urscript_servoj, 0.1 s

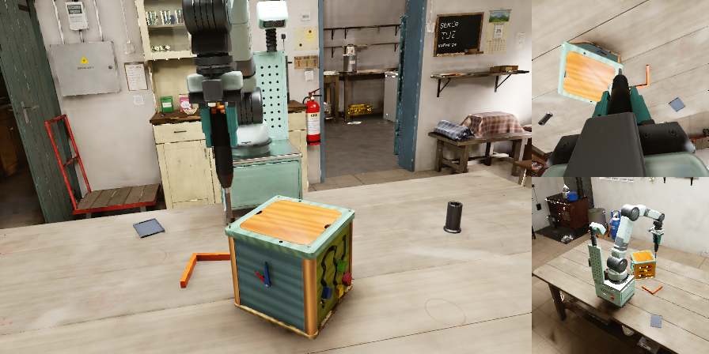R joints 7 18 -6 98 2 64 -2, 447 -121 384, -1 0 -100, -20 -98 0, 35. Camera 1130 -139 536, -94 14 -33, 16 98 -6
servoj([0.1234, 0.3156, -0.0981, 1.7127, 0.0368, 1.1137, -0.0298])
rq_move(160)

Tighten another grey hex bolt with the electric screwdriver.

servoj([0.1244, 0.3202, -0.0978, 1.7215, 0.0384, 1.0992, -0.0313])
rq_move(187)
